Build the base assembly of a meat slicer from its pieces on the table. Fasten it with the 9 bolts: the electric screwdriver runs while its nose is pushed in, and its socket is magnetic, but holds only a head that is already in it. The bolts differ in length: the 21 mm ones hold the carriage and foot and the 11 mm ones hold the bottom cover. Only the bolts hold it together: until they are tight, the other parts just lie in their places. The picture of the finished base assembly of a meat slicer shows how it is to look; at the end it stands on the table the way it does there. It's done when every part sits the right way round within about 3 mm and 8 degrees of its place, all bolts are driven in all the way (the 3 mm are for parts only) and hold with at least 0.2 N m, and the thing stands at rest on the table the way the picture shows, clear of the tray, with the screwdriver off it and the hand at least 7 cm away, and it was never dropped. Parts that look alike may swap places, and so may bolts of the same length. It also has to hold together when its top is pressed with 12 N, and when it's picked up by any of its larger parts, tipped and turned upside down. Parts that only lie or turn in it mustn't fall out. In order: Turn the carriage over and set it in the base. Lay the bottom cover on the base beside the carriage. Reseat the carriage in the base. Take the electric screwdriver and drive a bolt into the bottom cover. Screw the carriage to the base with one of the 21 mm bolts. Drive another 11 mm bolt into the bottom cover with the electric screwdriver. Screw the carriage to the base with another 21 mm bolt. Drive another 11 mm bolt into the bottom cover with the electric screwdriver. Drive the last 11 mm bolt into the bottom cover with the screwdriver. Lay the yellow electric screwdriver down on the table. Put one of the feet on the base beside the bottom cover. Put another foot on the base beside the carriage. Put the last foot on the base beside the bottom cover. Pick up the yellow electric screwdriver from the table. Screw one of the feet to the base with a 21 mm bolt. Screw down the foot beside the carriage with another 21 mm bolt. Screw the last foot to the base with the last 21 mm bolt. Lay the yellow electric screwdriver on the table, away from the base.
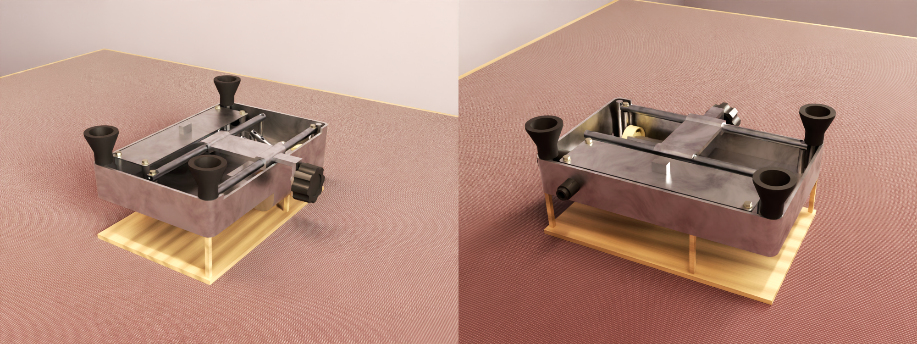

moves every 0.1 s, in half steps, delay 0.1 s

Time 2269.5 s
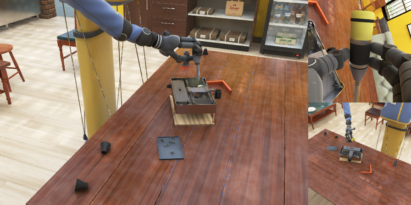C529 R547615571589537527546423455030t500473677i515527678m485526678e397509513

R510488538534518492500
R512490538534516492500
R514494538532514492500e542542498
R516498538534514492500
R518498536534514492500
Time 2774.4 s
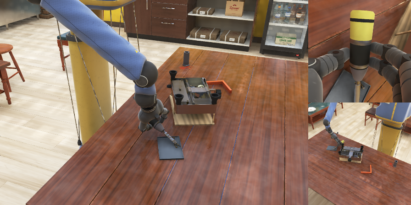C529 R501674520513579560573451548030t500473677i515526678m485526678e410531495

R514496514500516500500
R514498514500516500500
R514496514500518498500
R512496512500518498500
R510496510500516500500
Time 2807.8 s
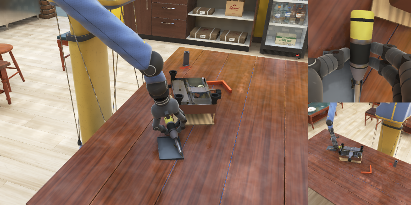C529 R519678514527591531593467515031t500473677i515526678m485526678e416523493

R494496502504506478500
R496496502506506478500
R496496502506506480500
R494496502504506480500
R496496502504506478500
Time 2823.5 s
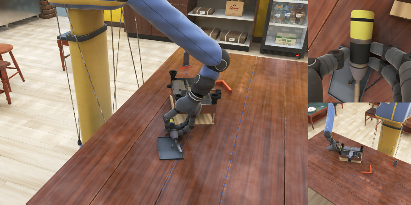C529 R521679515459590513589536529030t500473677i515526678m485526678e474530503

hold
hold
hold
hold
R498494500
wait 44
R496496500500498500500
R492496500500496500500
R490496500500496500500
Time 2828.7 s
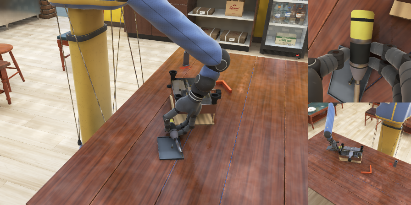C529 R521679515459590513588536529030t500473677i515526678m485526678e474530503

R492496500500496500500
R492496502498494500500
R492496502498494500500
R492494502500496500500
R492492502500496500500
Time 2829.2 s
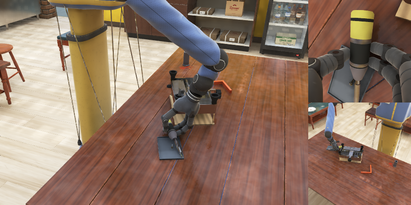C529 R519679514458590511587536533030t500473677i515526678m485526678e473529502

R494492502502496500500
R494492502
R496490502506498498500
R498486502508500498500
R498484500510500500500
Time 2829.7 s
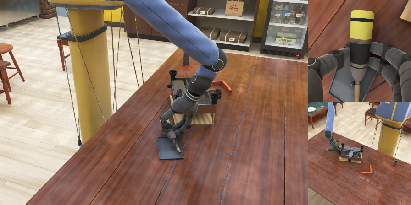C529 R517679514458590512586535537030t500473677i515526678m485526678e471529502

R498484500510502500500e504496500
R500484498510502498500
R500482498510502498500
R498482500510502500500
R498484500510502500500
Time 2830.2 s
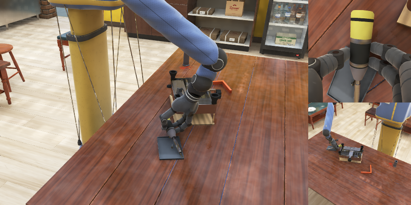C529 R517676514460589521587530539030t500473677i515526678m485526678e469527501

hold
R500494502502500500500
hold
hold
hold
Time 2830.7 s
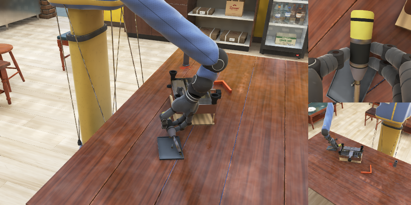C529 R517674514460588525587528540030t500473677i515526678m485526678e469527500

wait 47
R498494500502500500500
R496492498504498502500e518500506
R496490496506496502500e528494510
R498488496508496502500
R498490496506498502500e528498510
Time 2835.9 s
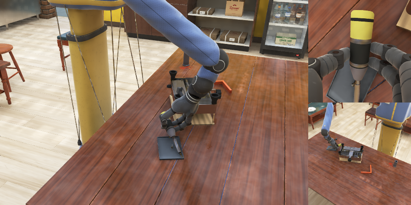C529 R517674513459587527587528542030t500473677i515526678m485526678e471526501

R500496498502498502500t500521493
R502496498
R500498500498500500500
R498498502496500500500m500482494
R498498504496500498500
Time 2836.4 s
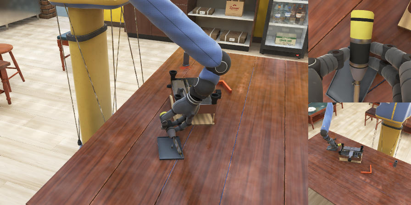C529 R517674512457586529586528543031t500473677i515526678m485526678e473525502

R500498504496500498500
R500498504
R500498504498500498500
hold
hold
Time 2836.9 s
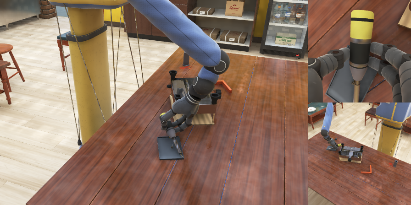C529 R517675512459587526586528543031t500473677i515526678m485526678e472525502

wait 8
Rt500522492
hold
hold
hold
hold
hold
hold
hold
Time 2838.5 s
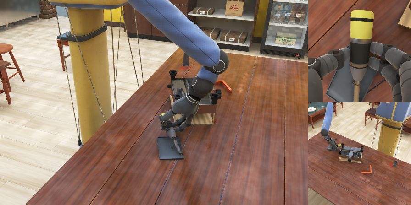C529 R517675512459587526586528543031t500473677i515526678m485526678e472525501

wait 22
Rm500483494
hold
hold
hold
hold
hold
hold
hold
hold
hold
hold
hold
R500498504496502500500
R502502506492504498500
R498504506494504490500
R492502504498502484500
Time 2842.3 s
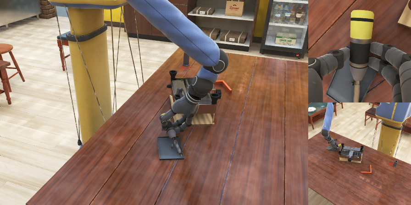C529 R517675512460588524587529541031t500473677i515526678m485526678e471525501

R488500500502502482500
R492496500504502480500
R492494498506502480500
R490492498508502482500
R492494500508502482500
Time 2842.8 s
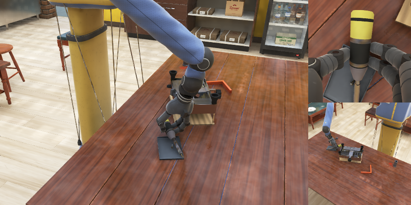C529 R516677512475593526591514539031t500473677i515526678m485526678e456523496

R492494500508502482500
R490494500508502482500
R490494498508502482500
R490496500508502482500
R490496500508502482500
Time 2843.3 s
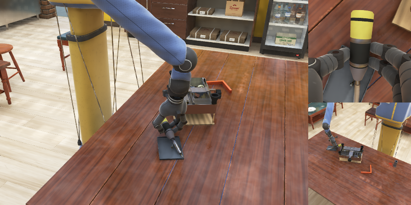C529 R514676512490594532592496538031t500473677i515526678m485526678e441521494

R490494498508502482500
R490494496508502482500
R490494496508502484500
R490494498508502484500
R490496498508502482500
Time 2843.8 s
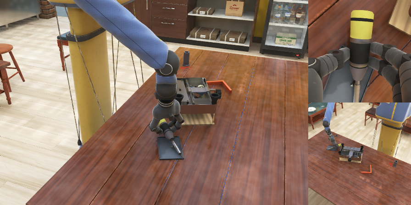C529 R513676511505592539591479536031t500473677i515526678m485526678e429520493

R488498498508502482500
R490498498508502482500
R490498498508502482500
R492496498510502482500
R492496498510502482500
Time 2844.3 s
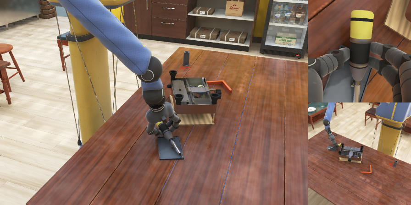C529 R511677510520587545587463533031t500473677i515526678m485526678e419520493

R492494498508502484500m500483495
R492494498508502484500
R492496500510502484500
R490498500510502484500
R492498500506502488500
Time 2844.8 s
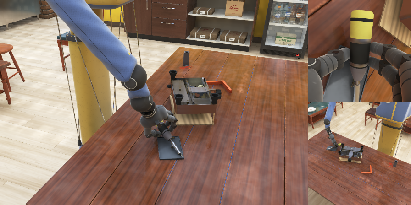C529 R510676509533579552580448528031t500473677i515526678m485526678e412521493

hold
hold
hold
hold
hold
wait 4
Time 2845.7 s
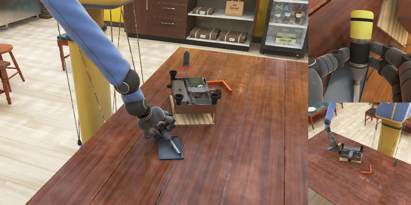C529 R509677509538575554578443526031t500473677i515526678m485526678e410522494

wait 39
Rt500523491
hold
hold
hold
R498490504
R496482508
R494472508502500502500
R492464502506500504500
R492460498510500506500
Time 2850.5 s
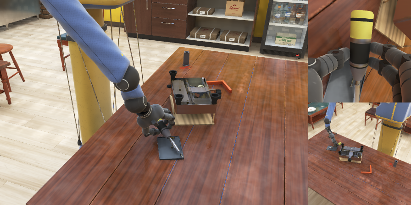C529 R508673510537575554578443525031t500473677i515526678m485526678e409520494

R490464496512498506500
R494472498510498506500
R496484500506500504500
hold
hold
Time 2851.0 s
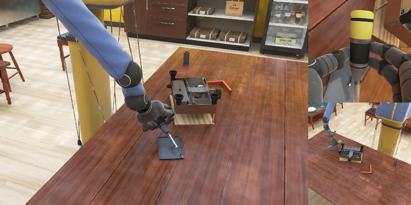C529 R507667509534572560581445521030t500473677i515526678m485526678e408518493

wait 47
R496492502
R486482504496502506500
R472468504490506514500
R462458508484510520500
R456456508480512524500
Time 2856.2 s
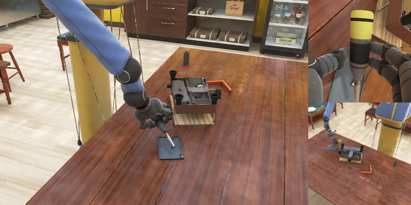C529 R504665509531576557584450521031t500473677i515526678m485526678e405515493

R454466508478512526500
R450480508476510528500
R448496508474510528500
R448504508474510526500
R446516508472508522500
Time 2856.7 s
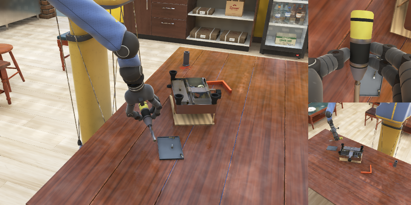C529 R491659511516592536595476519030t500473677i515526678m485526678e394508495

R448528508470506520500
R454542508472506518500
R464548508476504514500
R476550508484502510500e536522494
R488546508490500504500
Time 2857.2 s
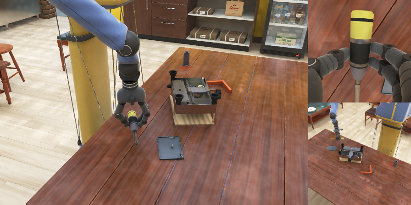C529 R478669511501599512599497516030t500473677i515526678m485526678e396510494

R496538504
R494530504
R498514502
R498502502
hold
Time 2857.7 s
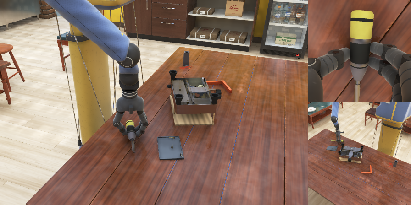C529 R476680512499600508599499516030t500473677i515526678m485526678e402514494

hold
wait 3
R498498504
R496502504
R496504504
R498502504
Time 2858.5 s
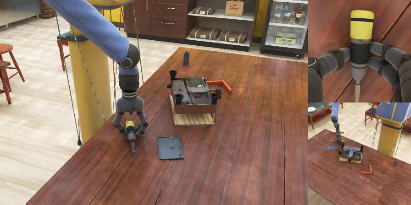C529 R476681512499600508599499516030t500473677i515526678m485526678e402514494

R498502504
R498502502
R500502502
R500494502
hold
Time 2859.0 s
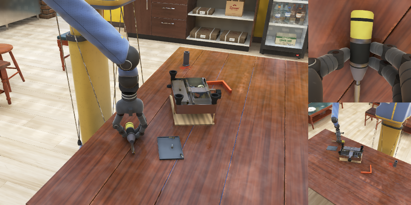C529 R475683512499600508599499516030t500473677i515526678m485526678e403515494

hold
hold
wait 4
R498496502t500516494i500488496m500488496
Rt500505499i500496499m500496499
Rt500499500i500501500m500501500
